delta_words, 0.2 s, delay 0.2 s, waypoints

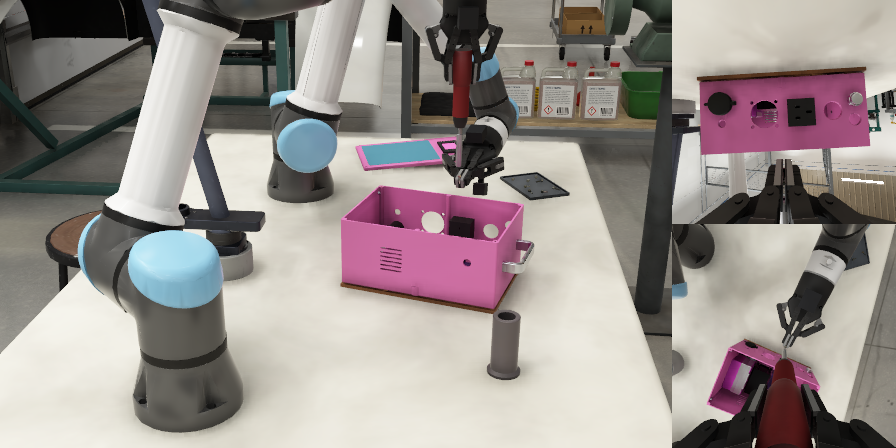R 217 350 1560, 0 100 1, 100 0 1, 37. L 231 560 1586, -40 19 -90, 91 -6 -42, 2. Camera 690, -1 38 93, 100 2 0

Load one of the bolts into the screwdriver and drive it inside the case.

R left 1 up 2 away 1 close 10 L left 2 up 2 near 4 ccw 1 tipleft 3 close 1
